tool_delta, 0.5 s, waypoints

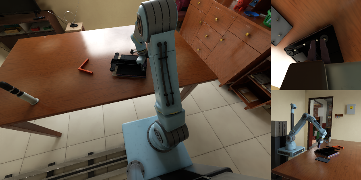R 73 523 565, 27 96 -10, -36 0 -93, 11. Base. Camera 618, 0 84 54, 100 0 0

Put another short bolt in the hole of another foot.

R522457515518490426500 B500500500
